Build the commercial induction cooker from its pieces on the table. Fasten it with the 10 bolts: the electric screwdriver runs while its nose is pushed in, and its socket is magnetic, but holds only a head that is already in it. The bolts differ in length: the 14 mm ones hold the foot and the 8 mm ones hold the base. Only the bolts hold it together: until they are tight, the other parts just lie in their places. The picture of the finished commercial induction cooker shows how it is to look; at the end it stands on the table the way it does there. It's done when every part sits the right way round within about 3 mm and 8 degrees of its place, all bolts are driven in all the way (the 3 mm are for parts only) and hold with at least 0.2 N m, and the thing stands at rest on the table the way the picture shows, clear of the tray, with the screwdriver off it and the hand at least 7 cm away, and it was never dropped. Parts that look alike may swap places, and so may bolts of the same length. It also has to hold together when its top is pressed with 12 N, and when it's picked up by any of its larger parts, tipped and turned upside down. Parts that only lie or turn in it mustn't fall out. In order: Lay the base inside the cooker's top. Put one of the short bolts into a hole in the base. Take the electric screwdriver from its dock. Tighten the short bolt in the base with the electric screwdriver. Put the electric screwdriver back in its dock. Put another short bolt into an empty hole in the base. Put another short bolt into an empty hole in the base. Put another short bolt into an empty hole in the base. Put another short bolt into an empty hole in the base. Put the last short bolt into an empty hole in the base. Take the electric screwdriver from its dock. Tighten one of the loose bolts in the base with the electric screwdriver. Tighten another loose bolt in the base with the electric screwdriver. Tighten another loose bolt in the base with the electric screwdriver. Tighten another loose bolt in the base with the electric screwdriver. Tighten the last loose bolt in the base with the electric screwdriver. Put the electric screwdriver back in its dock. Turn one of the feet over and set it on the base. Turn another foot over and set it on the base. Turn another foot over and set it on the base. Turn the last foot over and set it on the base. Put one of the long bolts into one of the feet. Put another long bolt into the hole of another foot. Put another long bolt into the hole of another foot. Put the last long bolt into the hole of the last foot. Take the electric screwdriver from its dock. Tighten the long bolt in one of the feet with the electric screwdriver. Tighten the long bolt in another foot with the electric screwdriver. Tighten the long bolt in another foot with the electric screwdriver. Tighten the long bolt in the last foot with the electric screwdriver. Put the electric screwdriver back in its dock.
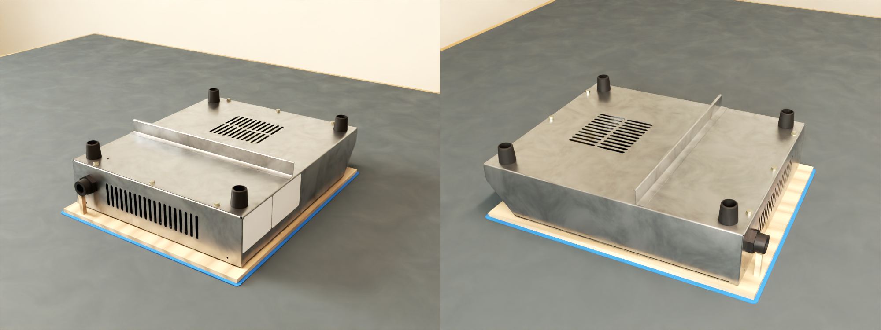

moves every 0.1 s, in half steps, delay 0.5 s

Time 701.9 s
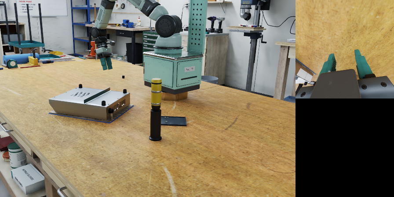C516 R440586699524595479538511592048e462463683

R529524596510480515500
R530528593508480514500
R525532577507484512500
R520534558507488509500
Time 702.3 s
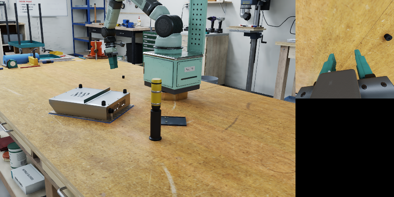C516 R447588721514598489522508597048e469462694

R513530536
R508526519
R501516507501500502500
hold
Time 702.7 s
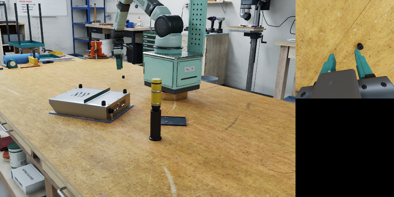C516 R454593742504600497506503600048e477466707

hold
hold
hold
hold
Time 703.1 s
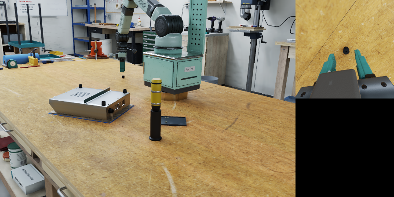C516 R457600750500600500501500600048e481472715

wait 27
R500500500500500500480
R500496500500500503500
R500492500501500507500
R501490502500500516500
R503492500498500527500
R504494499500500538500
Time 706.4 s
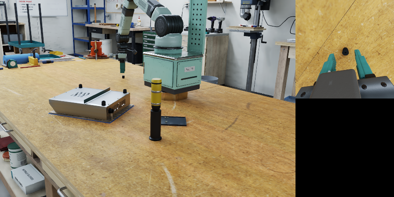C516 R457600751500600500501500600048e481472715

R504494499500500546500
R503498500501500550500
R503500500501500550500
R503504500500500548500
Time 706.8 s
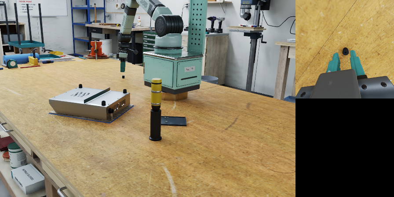C516 R457599751492600500501500600028e485471716

R501506502500500546500
R501510502499500541500
R501512502501500534500
R501514502501500524500
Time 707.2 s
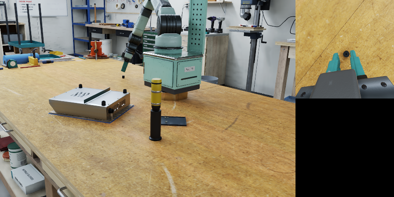C516 R458598750461592500501500600028e512472728

R500514500500500513500
R500510500499500506500
hold
hold
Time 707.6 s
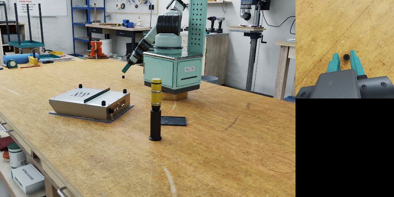C516 R458600751436576500500500600028e545491736

hold
hold
hold
hold
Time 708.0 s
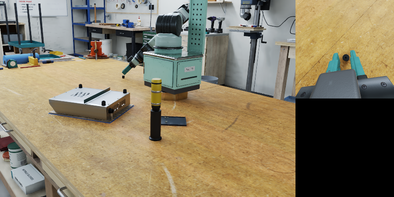C516 R458602751429570501501500600028e556503736

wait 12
R500508500
R500516500
R500522500
R500524500
R500522500
R500516500
R500510500
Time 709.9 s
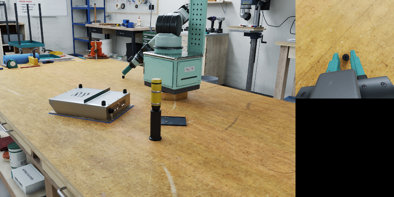C516 R458603751429571501501500600028e556504736

R501506502
hold
hold
R500500500500500500472
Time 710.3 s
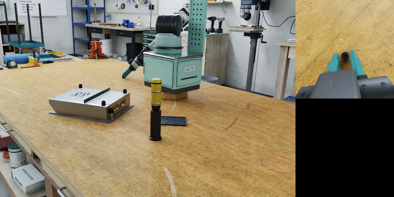C516 R458608751429570500501500600028e556508737

hold
hold
hold
hold
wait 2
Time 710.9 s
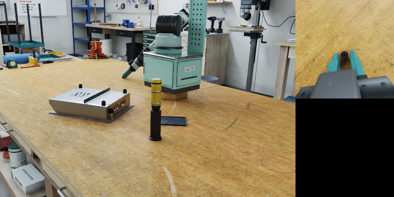C516 R458609751429571501501500600028e556509737

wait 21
R499498498
R499494498
R500484500500500497500
R500470500500500490500
R500462500500500480500
R500468500499498463500
R500478500499498453500
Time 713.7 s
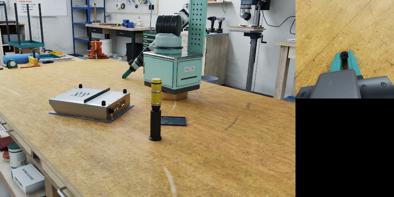C516 R458609751429571501501500600017e556509737

R498484501499500447500
R500490503499502447500
R498492501501500449500
R498494501501500446500
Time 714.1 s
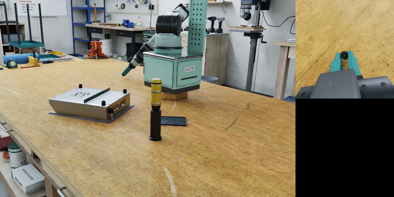C516 R458604751434575501501500600017e550498737

R498496501501500446500
R498500501501500446500
R500504500500500444500
R500506500500500444500
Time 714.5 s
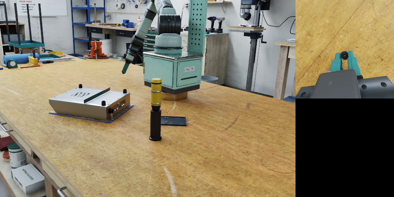C516 R459600751464593499500501600017e514475730

R500508500500500442500
R500510500501498443500
R498514501501498446500
R500518503500500454500
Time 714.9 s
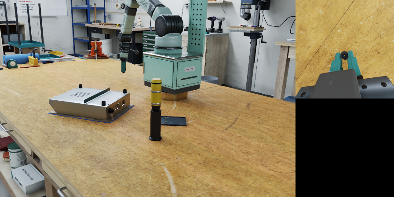C516 R458599751500600499500501600017e482472715

R500524500499500463500
R502526499499500473500
R502526499500500484500
R501520502
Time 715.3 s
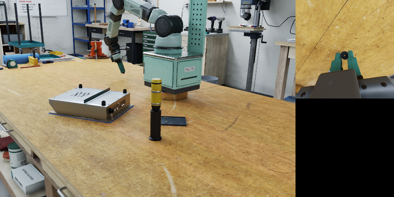C516 R458601751538592499500501600017e461485704

hold
R500504500500500500500
hold
hold
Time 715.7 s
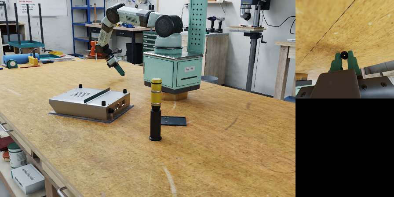C516 R458605751562578499500501600017e454503701

hold
hold
hold
R500504500
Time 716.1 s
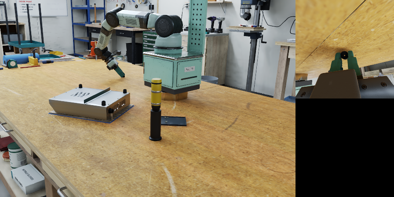C516 R458607751564577499500500600017e453507701

R500506500
R500506500
R500504500
R500504500
hold
R500502500
hold
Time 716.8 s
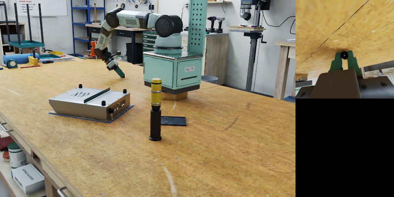C516 R458608751564576499500500600017e453508702

hold
R500500500
hold
hold
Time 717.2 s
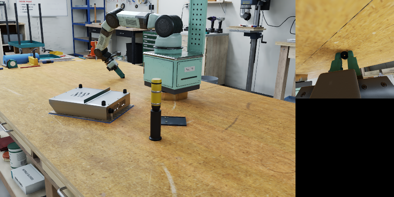C516 R458609751564576499500500600017e453508702

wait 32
R500500500500500500515
R500500500500500500511
hold
hold
hold
hold
hold
hold
R500498500
R502492499
R500480500501500502500
R498468501501500504500
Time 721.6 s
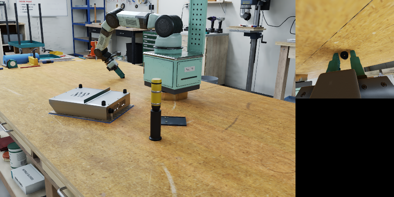C516 R458609751564577499500500600028e453508702

R500468500500500516500
R500476500499500534500
R500484500500500548500
R500490500500500556500
R502492499499500557500
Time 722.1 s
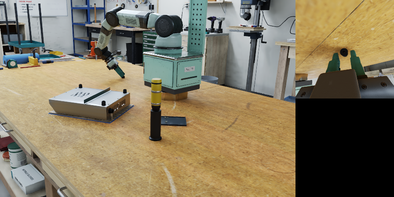C516 R458605751563577500500500600028e454504701

R502496499499500557500
R500498500500500556500
R501498502502502557500
R501498502502500557500
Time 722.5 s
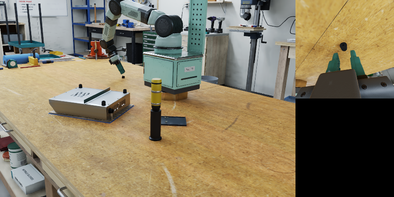C516 R458602751542591500500500600028e458490703

R501498502500500556500
R501500502499500554500
R500502500499500554500
R500502500499500554500
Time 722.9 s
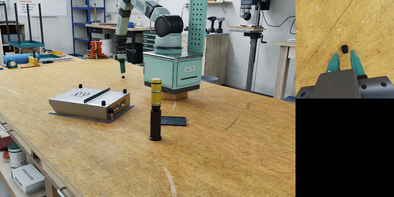C516 R458601751503600500500500600028e476475712

R500504500499500554500
R500504500500500548500
R500506500499500541500
R500508500499500531500
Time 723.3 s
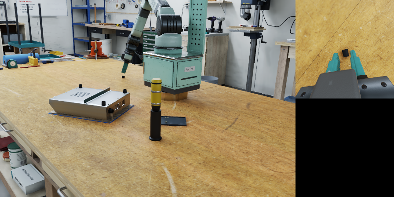C516 R458601751465594500500500600028e508473728

R500510500500500520500
R499508498500500510500
R500506500
hold
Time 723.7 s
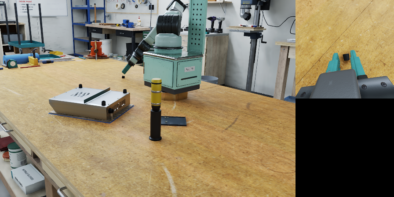C516 R458601751433574500500500600028e552498736

hold
hold
R500500500
hold
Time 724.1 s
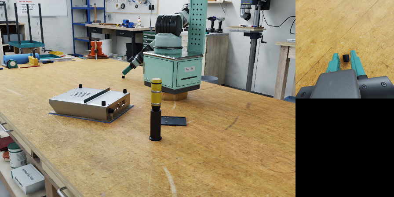C516 R458603751426567501501500600028e560508735

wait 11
R500502500
R500508500
R500516500
R500520500
R499520498
R500516500
R500512500
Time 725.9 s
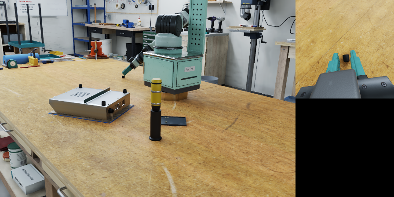C516 R458603751426567500501500600028e560508735

R500506500
R500504500
R501502502501500502472
hold
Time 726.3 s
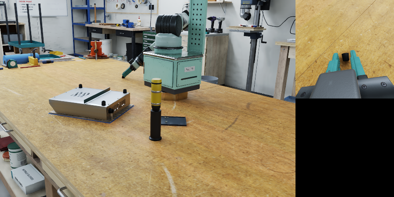C516 R458607751426567500500500600028e560512736

R500500500500500500500
hold
hold
hold
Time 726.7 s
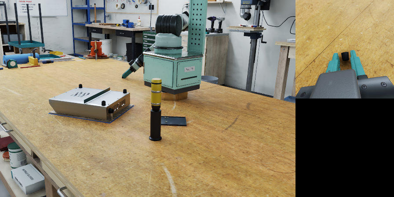C516 R458609751426567500500500600028e560514736

hold
hold
hold
hold
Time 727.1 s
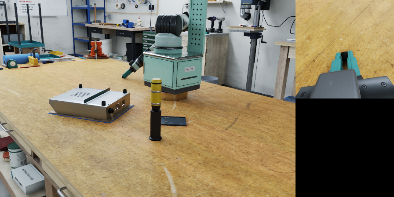C516 R458609751426567501500500600016e560514736

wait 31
R500494500
R500488500
R499470496
R496454488499500498500
R486446463495504494500
R475448433492508486500
R468454413488510481500
R462458406487510477500
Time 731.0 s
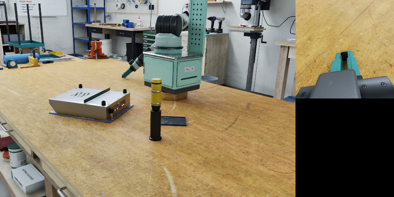C516 R458607751426567501501500600016e560513736

R465468406487510477500
R464472401486512475500
R466478402486514475500e380424467
R462478400486512475500
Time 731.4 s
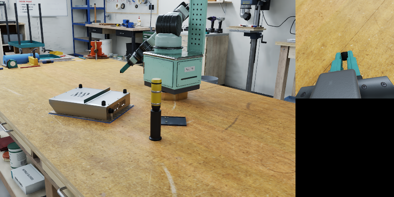C516 R455596741430572501505503600016e555499736

R464480399486512475500
R465482403486512475500
R462484403484512477500
R463486404484512477500
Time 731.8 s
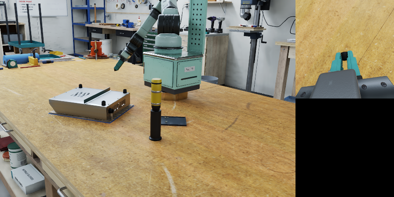C516 R447590721443582499514512598016e532478733

R464488409487512477500
R468488416488510479500
R468490421488510481500
R471490424488510481500e422476361
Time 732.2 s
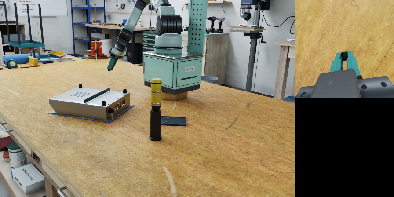C516 R439585698460591494527519594016e500460717

R469490418488510479500
R471492414488510479500e443498369
R465492406487510477500
R463492407487512477500
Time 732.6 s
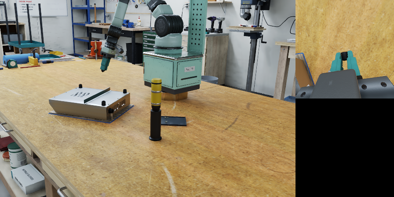C516 R433583683472595489537522590016e483453697

R461490404486512475500
R463492404486514475500
R464494401485514474500
R466498397485514474500
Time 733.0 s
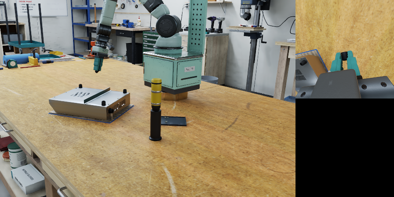C516 R426581664486597481548523584016e466450663

R466500397486514475500
R464500396486514475500
R464498399483514475500
R464500401483514475500
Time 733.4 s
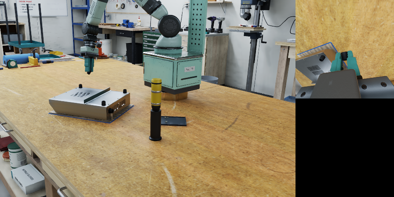C516 R419579646500596473559522578016e462453650

R461502398483514475500
R460504397484514477500
R461506401484514477500
R461508398484512477500
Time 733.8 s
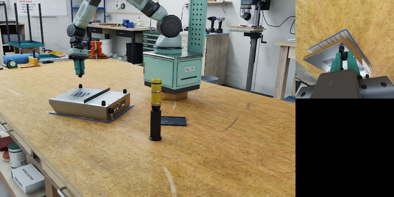C516 R411579622516591461571517568016e454464637

R461514401486512478500
R462518403486512478500
R468522411488512481500
R476524430492510486500
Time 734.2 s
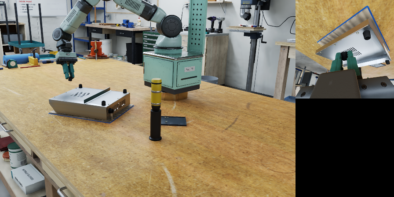C516 R404580604526583451579511561016e449473633

R483526452494506492500
R489526476
R494520489497502500500
R498510497
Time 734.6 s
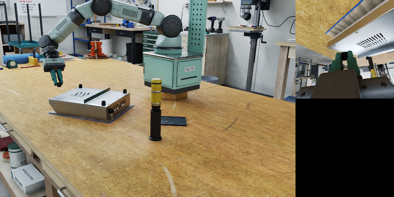C516 R396583583535573441585503553016e443491628

hold
hold
hold
hold
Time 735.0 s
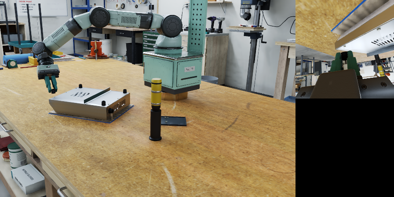C516 R393588575536569438587500550016e440505626

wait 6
R502502499
R505504491
R510506484
R512508480
R511510481
R509508483
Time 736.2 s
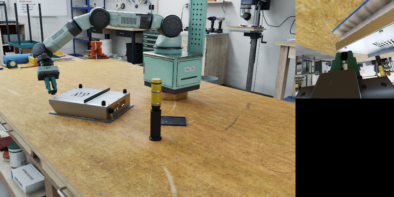C516 R392588574536569437587500550016e440506626

R506506488
R502504493
hold
hold
